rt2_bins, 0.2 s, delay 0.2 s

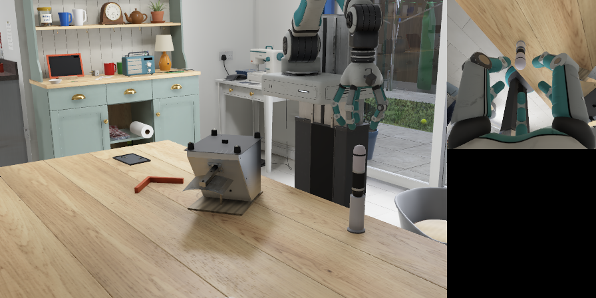R 368 569 301, 0 -1 -100, 0 -100 1, 70, tips 0 -43 147, 41 -13 146, 25 35 147, -25 35 146, -41 -13 147. Base. Camera 1396 1487 571, -54 -81 -24, -83 56 -2

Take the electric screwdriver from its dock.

0 128 128 122 128 128 128 142 128 128 128 128 128 128 128 128 128 128 128 128 128 128 128 128 128 128
